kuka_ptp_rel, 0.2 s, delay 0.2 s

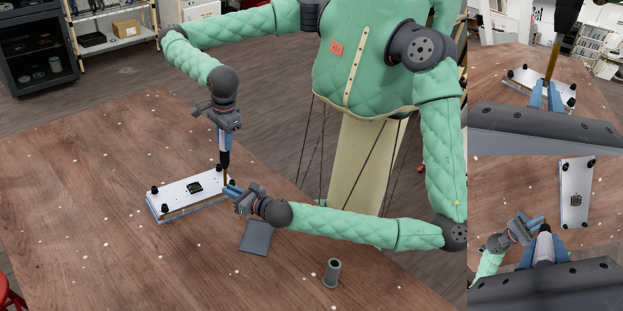R joints 81 30 -79 111 -95 99 -98, 686 1 337, 0 0 -100, -3 -100 0, 29. L joints 25 39 -47 108 -67 33 -69, 685 13 152, 21 -97 -13, -98 -21 0, 12. Torso joints 759. Base. Camera 1261 790 1061, -48 -62 -62, -79 61 0

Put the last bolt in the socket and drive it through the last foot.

R: PTP_REL {A1 -0.03, A2 0.12, A3 0.13, A4 0.19, A5 -0.13, A6 -0.25, A7 0.03}
R: GRIP(18.9)
L: PTP_REL {A1 -0.09, A2 0.22, A3 0.14, A4 0.17, A5 0.11, A6 0.06, A7 -0.01}
